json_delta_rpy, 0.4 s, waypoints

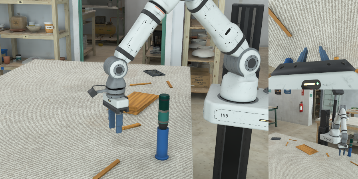R 412 -410 838, 0 0 -100, -64 -77 0, 40. Base. Camera 1469 6 1335, -91 -30 -30, -32 95 1

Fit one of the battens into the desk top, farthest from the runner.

{"arm": {"position": {"x": 153.8, "y": 34.9, "z": -16.2}, "rotation": {"roll": 0.1, "pitch": -0.3, "yaw": 24.2}}}
